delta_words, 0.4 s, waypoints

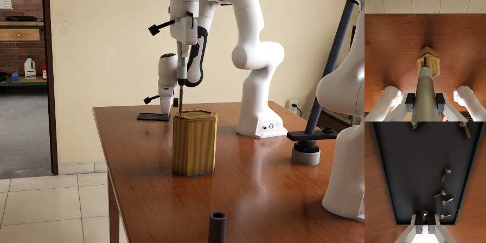R -53 610 2097, 0 100 1, 6 -1 100, 8. L 8 217 1462, -1 100 0, -25 0 97, 31. Camera 626, 1 29 96, 100 -3 0

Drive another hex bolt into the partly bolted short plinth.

R down 1 away 1 open 1 L down 1 close 10
